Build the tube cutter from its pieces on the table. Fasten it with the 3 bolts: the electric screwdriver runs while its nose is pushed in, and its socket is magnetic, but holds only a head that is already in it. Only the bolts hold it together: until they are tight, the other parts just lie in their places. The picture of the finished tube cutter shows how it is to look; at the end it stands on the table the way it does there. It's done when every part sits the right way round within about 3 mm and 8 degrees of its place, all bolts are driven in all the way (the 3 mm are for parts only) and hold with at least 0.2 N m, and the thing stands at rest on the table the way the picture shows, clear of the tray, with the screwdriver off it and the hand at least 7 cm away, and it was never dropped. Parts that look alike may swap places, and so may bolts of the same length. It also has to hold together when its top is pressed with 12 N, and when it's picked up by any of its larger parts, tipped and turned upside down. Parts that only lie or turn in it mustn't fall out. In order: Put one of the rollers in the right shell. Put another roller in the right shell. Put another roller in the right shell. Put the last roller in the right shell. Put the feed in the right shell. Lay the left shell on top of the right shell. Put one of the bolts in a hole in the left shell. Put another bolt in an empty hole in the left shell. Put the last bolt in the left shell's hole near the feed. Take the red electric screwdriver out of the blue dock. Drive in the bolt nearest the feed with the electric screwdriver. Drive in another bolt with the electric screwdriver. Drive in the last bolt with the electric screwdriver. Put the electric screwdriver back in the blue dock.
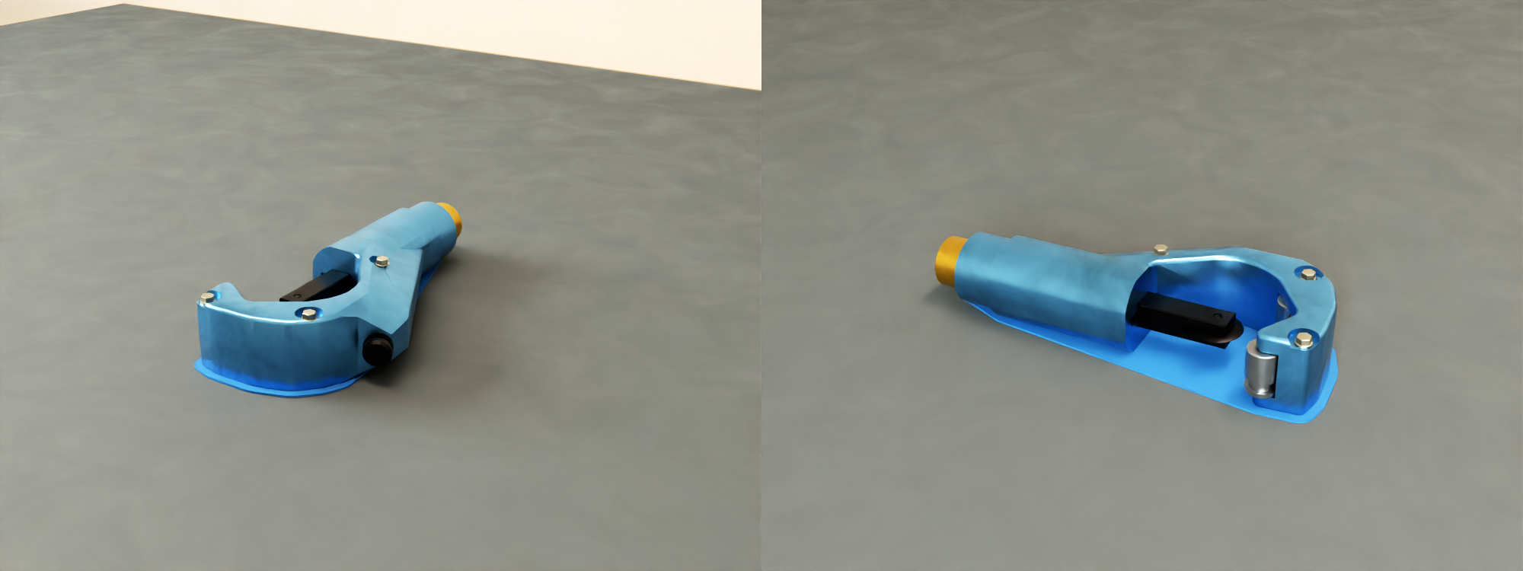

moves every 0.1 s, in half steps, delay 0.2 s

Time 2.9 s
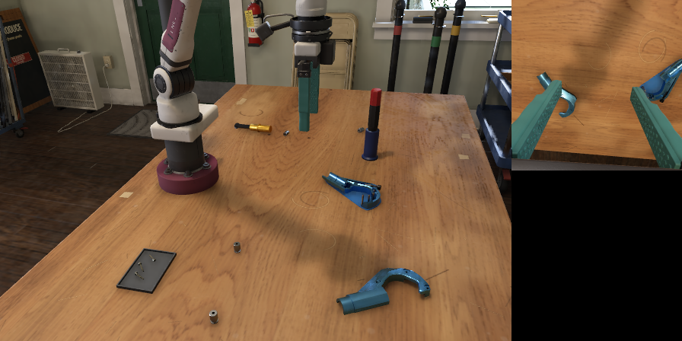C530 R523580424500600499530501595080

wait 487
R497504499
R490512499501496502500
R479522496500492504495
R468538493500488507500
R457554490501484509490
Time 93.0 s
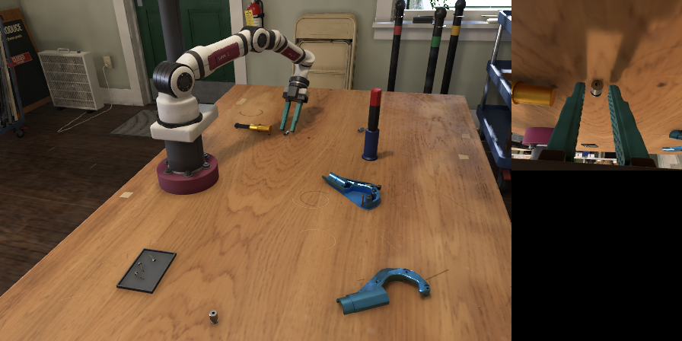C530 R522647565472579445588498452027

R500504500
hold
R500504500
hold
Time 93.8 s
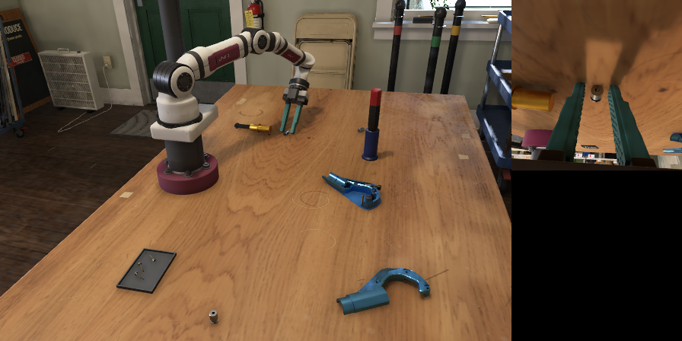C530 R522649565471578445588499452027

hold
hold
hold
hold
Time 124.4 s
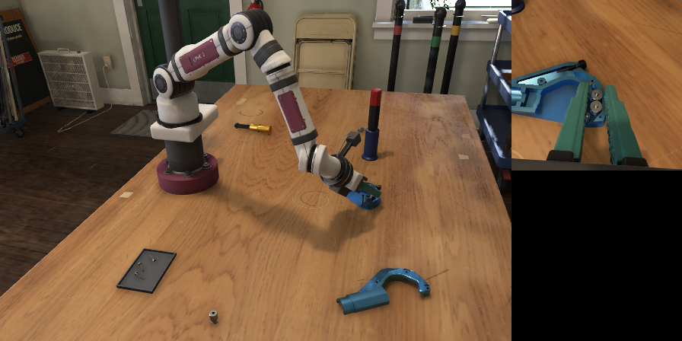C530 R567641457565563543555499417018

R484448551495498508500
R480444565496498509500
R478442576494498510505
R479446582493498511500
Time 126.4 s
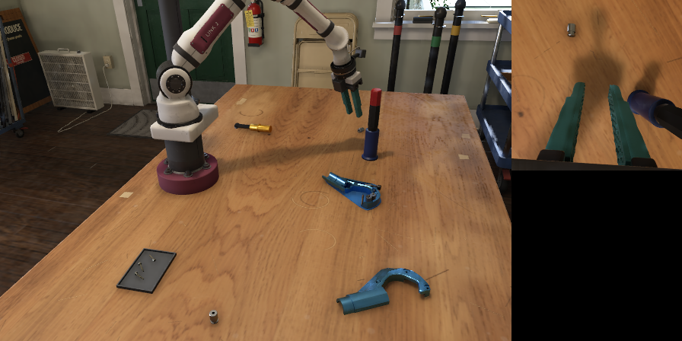C530 R573625541528594518559498419027

R540556572494500506500
R538554564496498505500
R533548552498498504500
R524536537499500503500
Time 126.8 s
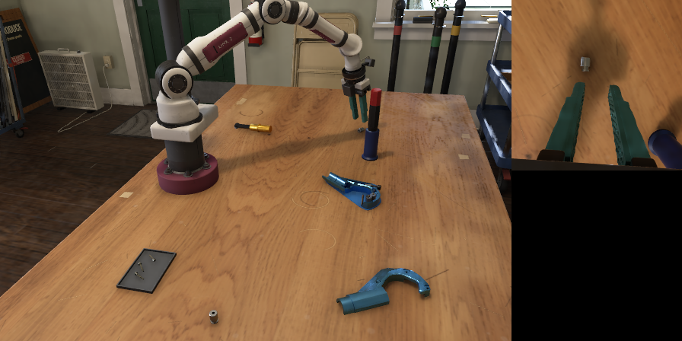C530 R582637557521597513559498419027

R515524521
R509512511
hold
hold
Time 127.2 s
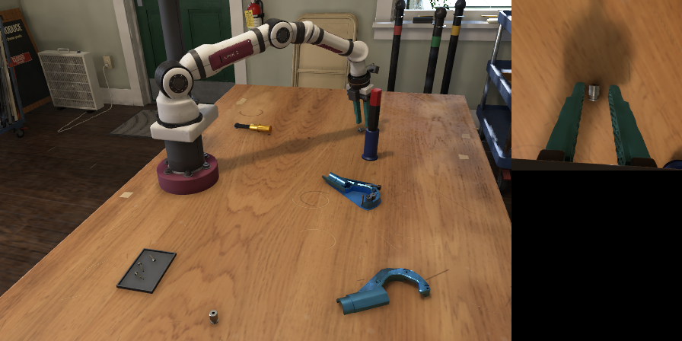C530 R586644563519598512559498419027

hold
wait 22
R497504499500498500500
R495506499
R495510499498498501500
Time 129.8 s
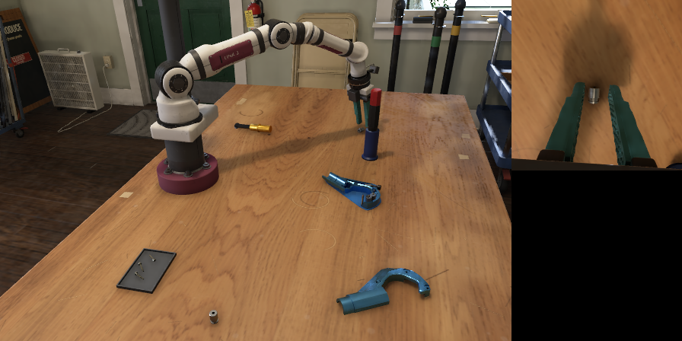C530 R586644564520597512559498419027

R496514500
R498518501500498500500
R498518501
R499512498
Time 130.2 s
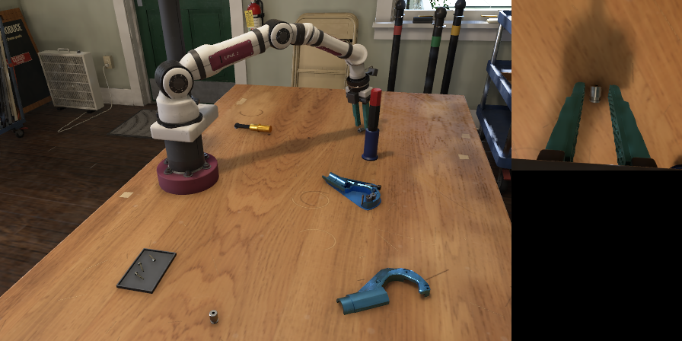C530 R585646564519597512560498420027

R499508498
R500504500
hold
hold
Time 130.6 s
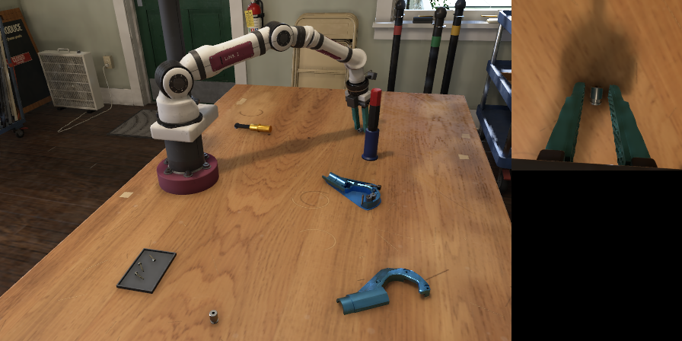C530 R585649563519597512561498421027

R500500500500500500473
hold
hold
hold
hold
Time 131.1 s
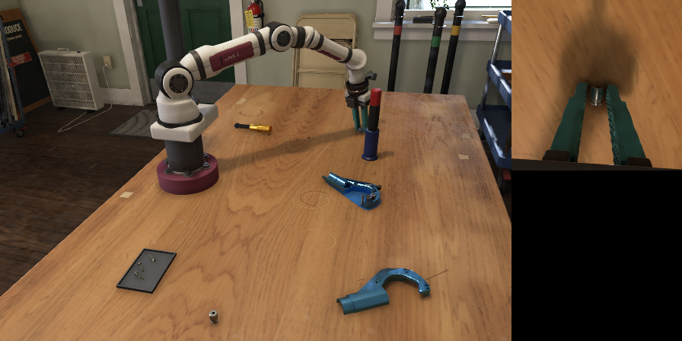C530 R585649564519597512561498421015

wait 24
R500498500
R500494500
R497490499500498500500
R491484496500492500500
R483482491500486500500
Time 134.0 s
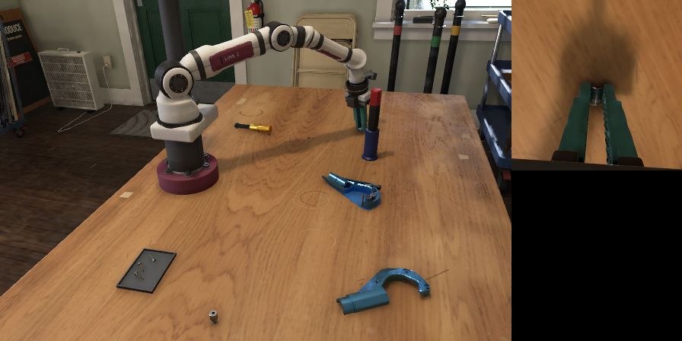C530 R585649564519597512561498421014

R472482489500480500500
R464484486499474503500
R458486483499468503500
R454492481499464503500
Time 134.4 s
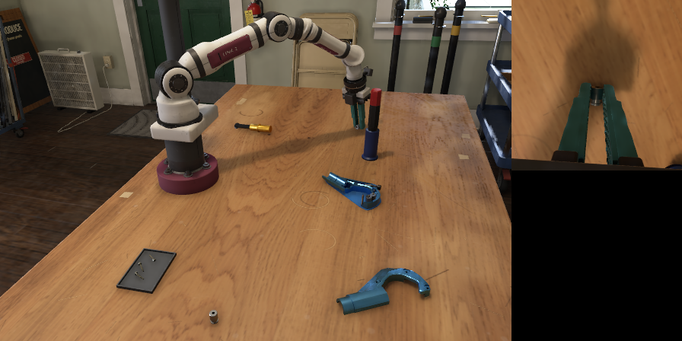C530 R582645562519597514569497427014

R454494481499464503500
R454496481498464501500
R454498481498464501500
R454500481499464503500
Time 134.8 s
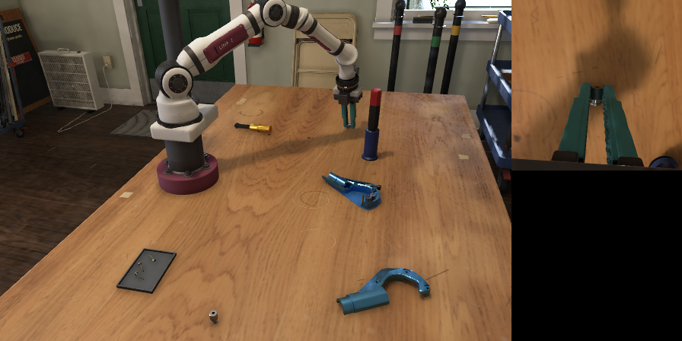C530 R572643558514597518585498447014

R453502479499462503500
R453506479499464503500
R459510482499468503500
R464514486499472503500
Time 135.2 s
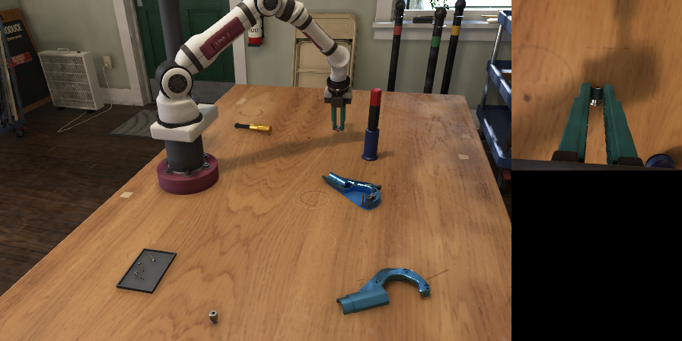C530 R562643554509598520596497472014

R472516489500480500500
R482516492500486500500
R491514496
R497510499
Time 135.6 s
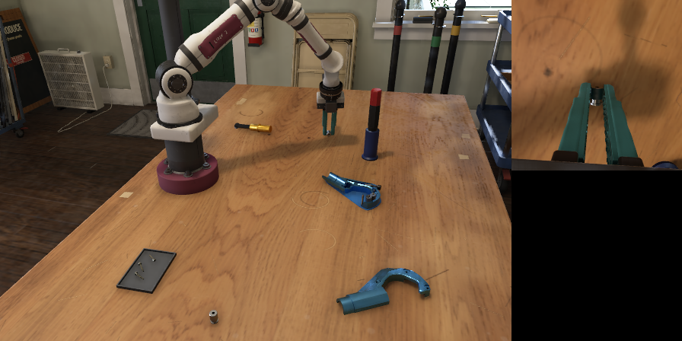C530 R554646550504598521600498493014

hold
hold
R500500500
hold
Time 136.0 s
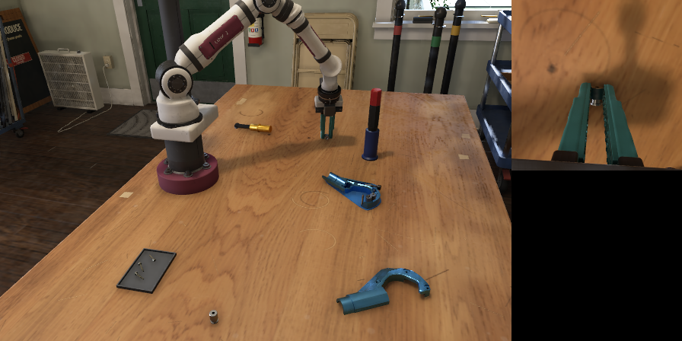C530 R553648550503598521600498495014

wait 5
R500504500
R500506500
R500506500
hold
R500502500
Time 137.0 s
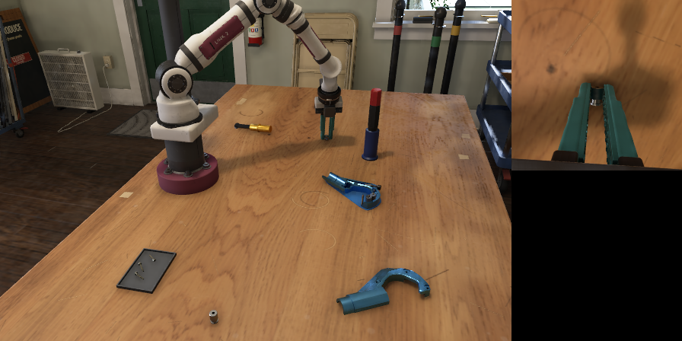C530 R553649550503598521600498495014

R500504500
R500504500
R499504498
R500500500
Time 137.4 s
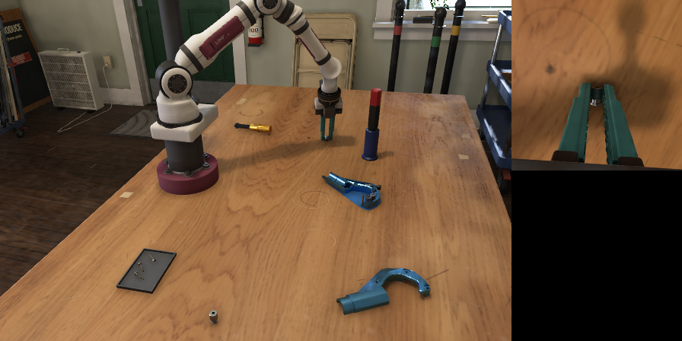C530 R553649550503598521600498495014

hold
hold
hold
hold
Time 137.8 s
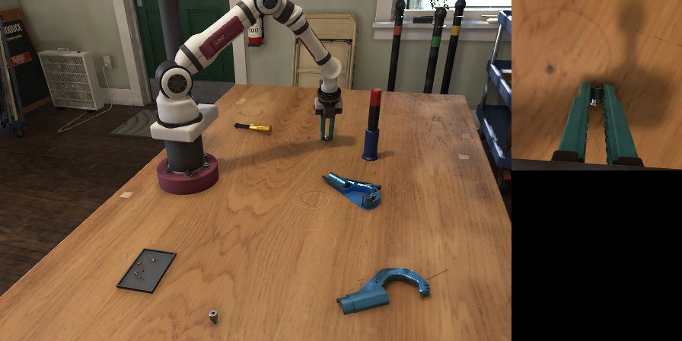C530 R553649550503598521600498495014

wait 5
R500500500500500500514
R500500500500500500509
hold
hold
hold
hold
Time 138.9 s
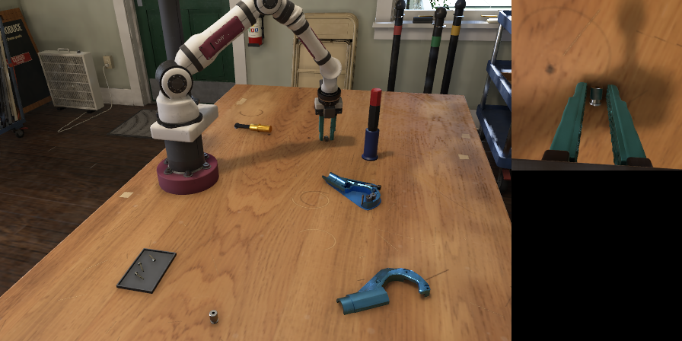C530 R553649550503598521600498495023

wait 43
R499498498
R499494498
R500486500
R500482500498500501500
R500480500491498501500
R500480500487498501500
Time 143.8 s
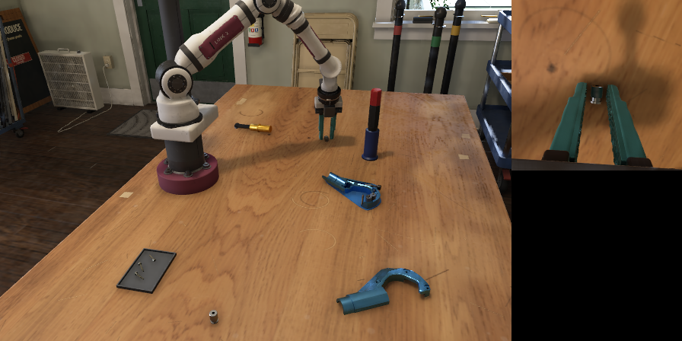C530 R553648550503598521600498495023

R500484500479500501500
R498488501472500503505
R500492500466500502500
R500496500465500500500
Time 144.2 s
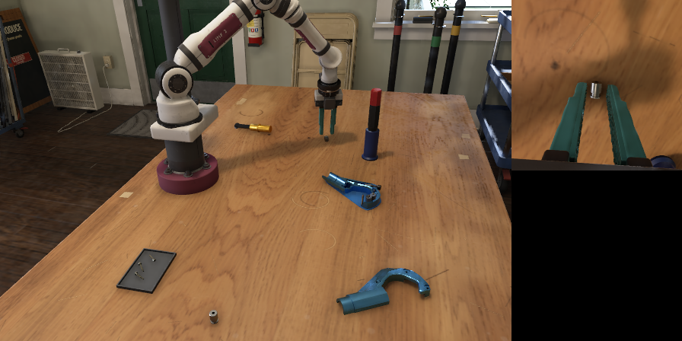C530 R553644550502599512600498496023

R503496501463500501500
R502498499464500503500
R500500500463500501500
R500502500463500501500
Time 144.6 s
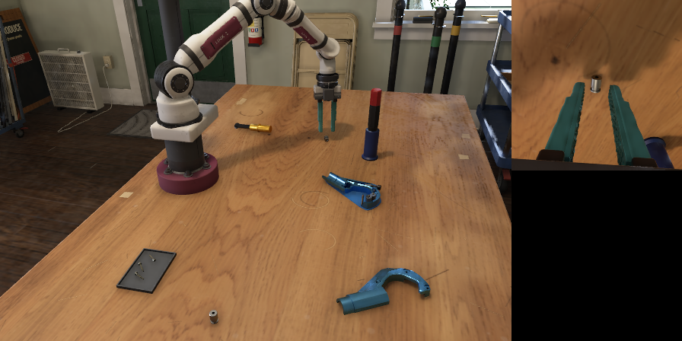C530 R553642550501599485600498496028

R500504500463500501500
R500506500463500501500
R500506500468500501500
R500506500470500501500
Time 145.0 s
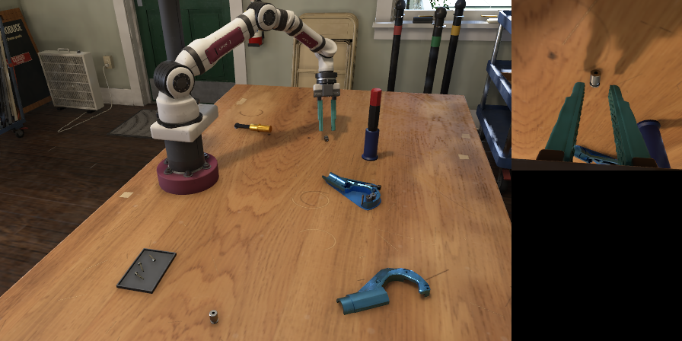C530 R553642550500591459600499496028

R500506500478500502500
R498506501487500501500
hold
hold
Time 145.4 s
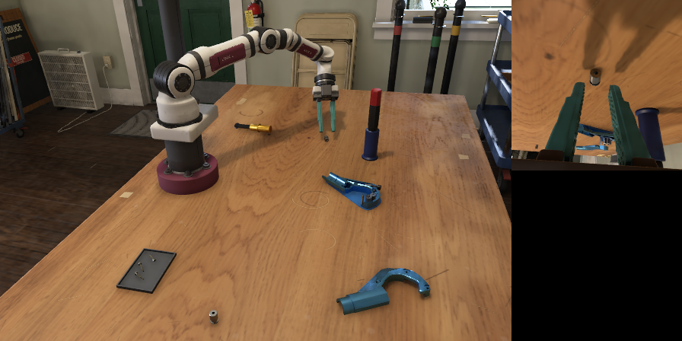C530 R553643550499580440600498496028

hold
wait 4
R500500500498500501500
hold
hold
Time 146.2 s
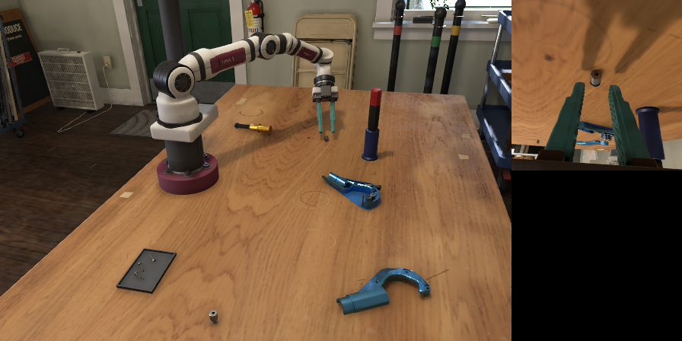C530 R553643550499579438600498496028

hold
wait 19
R500502500
R498506501
R499508503
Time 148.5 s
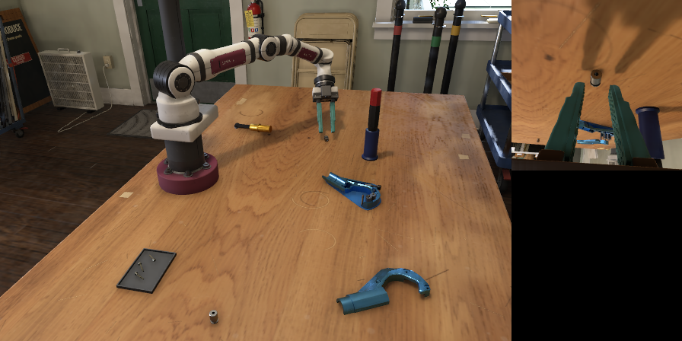C530 R553644550498578438600499496028

R499508503502502499500
R498506501
R500506500
R500508500
